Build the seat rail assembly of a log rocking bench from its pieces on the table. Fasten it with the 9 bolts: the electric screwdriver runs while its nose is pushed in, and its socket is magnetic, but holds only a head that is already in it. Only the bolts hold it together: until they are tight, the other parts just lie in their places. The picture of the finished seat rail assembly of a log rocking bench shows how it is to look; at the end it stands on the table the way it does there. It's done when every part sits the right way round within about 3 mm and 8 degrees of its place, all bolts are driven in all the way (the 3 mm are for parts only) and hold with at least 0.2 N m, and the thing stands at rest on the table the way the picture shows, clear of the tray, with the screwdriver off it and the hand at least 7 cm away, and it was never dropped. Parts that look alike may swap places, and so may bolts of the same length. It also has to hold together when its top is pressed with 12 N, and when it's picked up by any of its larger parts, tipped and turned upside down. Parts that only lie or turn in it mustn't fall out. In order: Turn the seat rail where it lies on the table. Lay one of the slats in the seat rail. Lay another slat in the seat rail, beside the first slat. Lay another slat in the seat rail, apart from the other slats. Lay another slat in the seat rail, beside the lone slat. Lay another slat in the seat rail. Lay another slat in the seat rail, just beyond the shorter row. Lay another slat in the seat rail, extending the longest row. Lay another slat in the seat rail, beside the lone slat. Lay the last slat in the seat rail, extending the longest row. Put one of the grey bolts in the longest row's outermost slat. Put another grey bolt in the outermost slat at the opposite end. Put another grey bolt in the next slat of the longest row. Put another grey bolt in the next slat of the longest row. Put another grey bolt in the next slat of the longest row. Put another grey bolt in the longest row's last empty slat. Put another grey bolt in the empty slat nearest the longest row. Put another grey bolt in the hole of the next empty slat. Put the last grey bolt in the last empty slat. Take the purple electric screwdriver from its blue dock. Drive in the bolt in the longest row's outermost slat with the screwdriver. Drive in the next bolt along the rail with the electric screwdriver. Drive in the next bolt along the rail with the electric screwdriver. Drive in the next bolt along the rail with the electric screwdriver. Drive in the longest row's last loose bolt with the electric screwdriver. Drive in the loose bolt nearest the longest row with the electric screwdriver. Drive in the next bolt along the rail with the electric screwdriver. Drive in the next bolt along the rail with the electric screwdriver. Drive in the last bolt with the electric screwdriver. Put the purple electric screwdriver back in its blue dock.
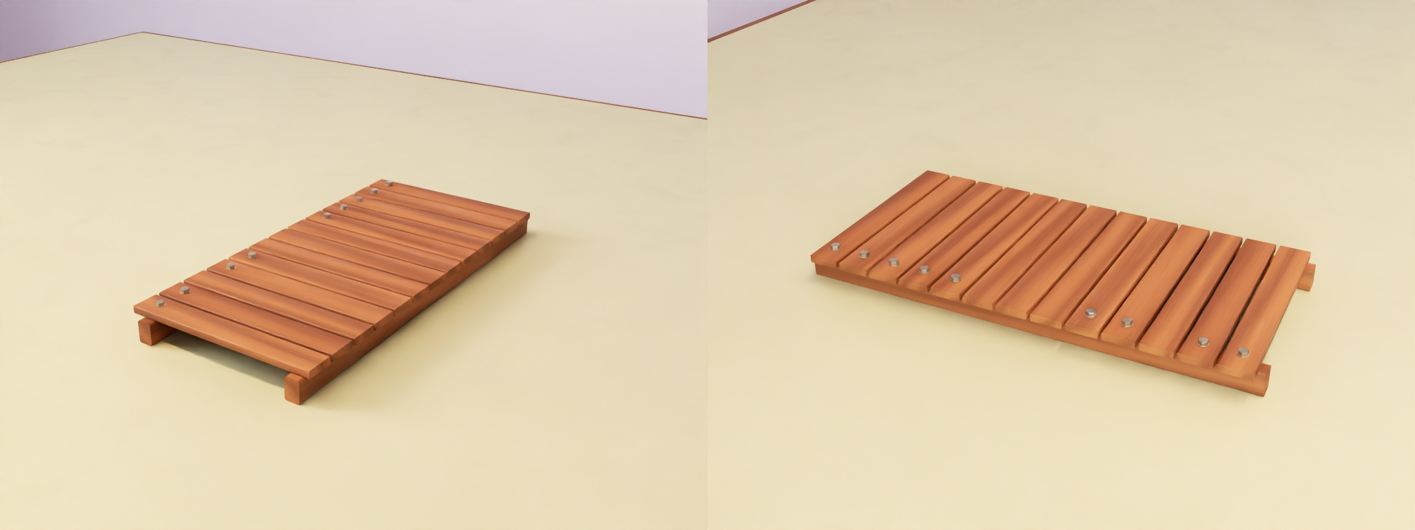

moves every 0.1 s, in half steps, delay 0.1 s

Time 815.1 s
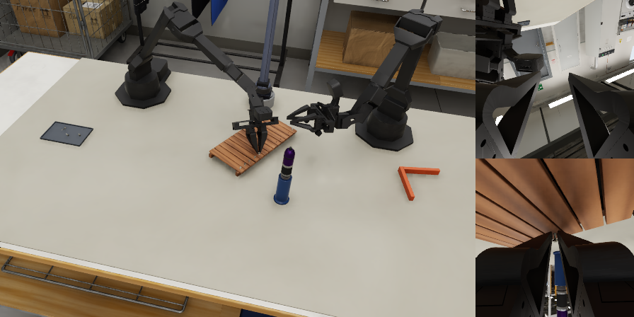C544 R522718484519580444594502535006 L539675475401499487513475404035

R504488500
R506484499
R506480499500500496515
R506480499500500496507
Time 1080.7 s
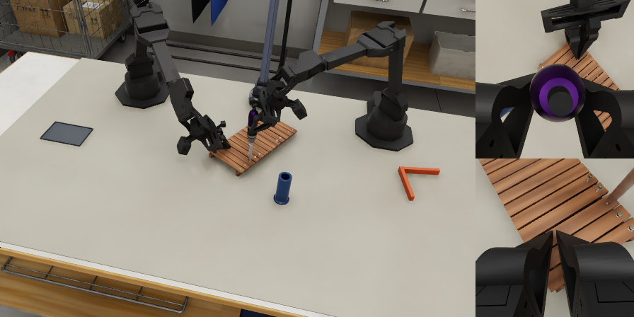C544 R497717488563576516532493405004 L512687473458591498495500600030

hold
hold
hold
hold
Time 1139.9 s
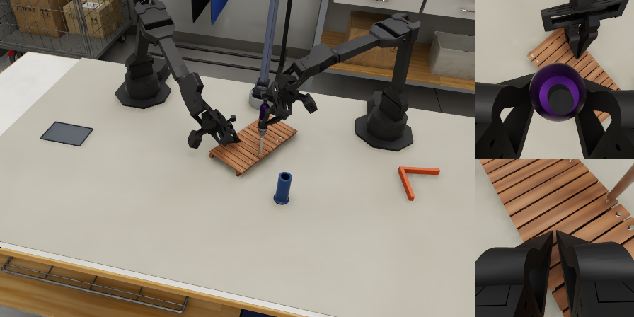C544 R504717496563576516532494405004 L520687482457590498495500600029

hold
hold
hold
hold
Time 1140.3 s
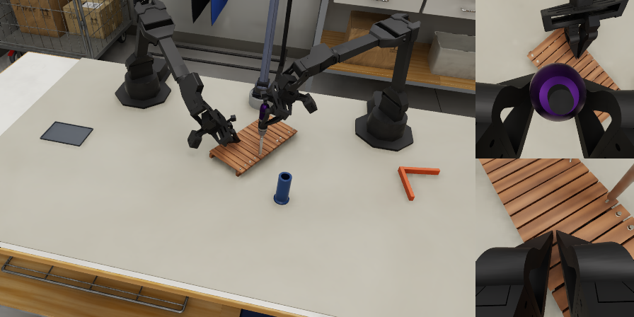C544 R504717496563576516532494405004 L520687482457590498495500600029

hold
L494492505502500504500
L493492507
hold
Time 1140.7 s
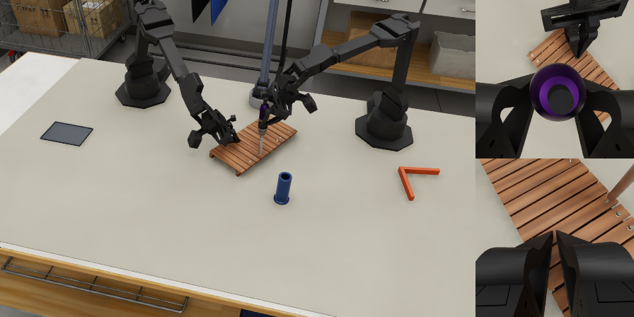C544 R504717496563576516532494405004 L520687481457590498495500600029

L493490507
L494488503500498504500
L494488499498498504500
L495488494
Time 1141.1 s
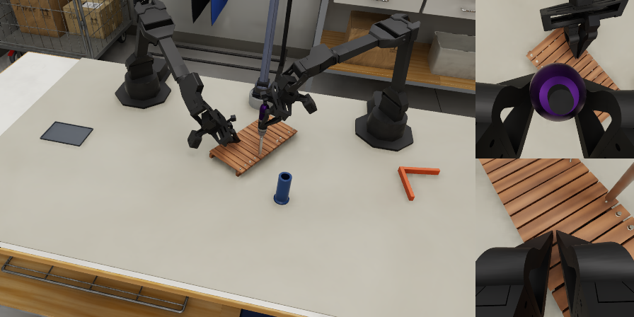C544 R505717496563576516532494405004 L520687482457590499495499600029

L495488492496498502500
L497488490
hold
L497486494
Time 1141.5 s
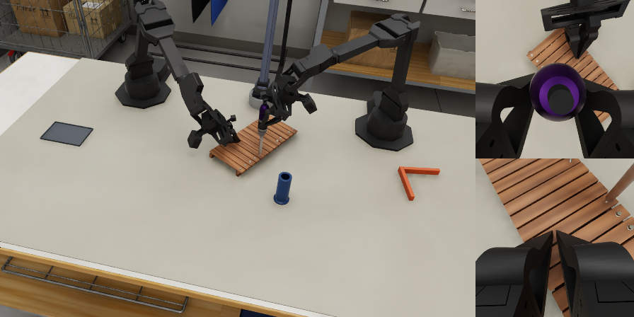C544 R505717496563576516532494405004 L520687482457590498494499600029

L498486500498502502500
L496486502500502502500
L497486506
L497488508502500502500
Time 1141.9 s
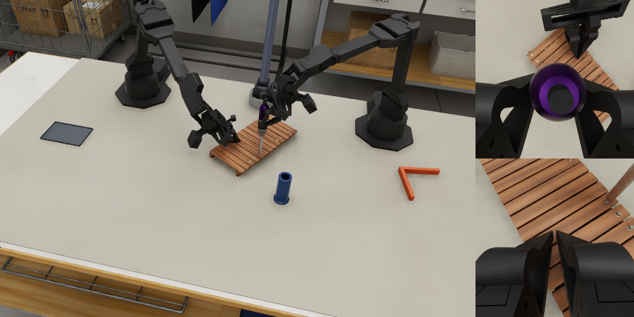C544 R505717496563576516532494405004 L520687482458591498495499600029

L495488509502500504500
L494490505
L496490498500498504500
L496490496498498504500
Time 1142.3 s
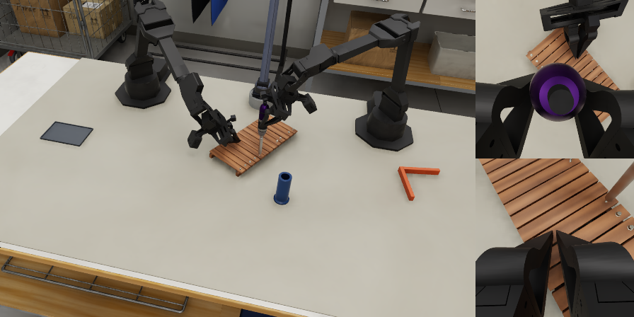C544 R505717496563576516532494405004 L520687482457590499495499600029

L498490496
L498490496
hold
hold
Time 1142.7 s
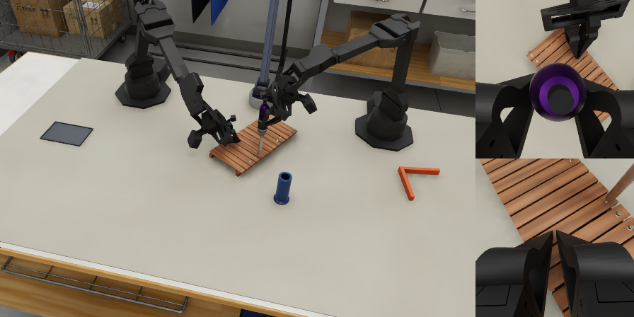C544 R505717496563576516532494405004 L520687482457590499494499600029

hold
hold
hold
hold
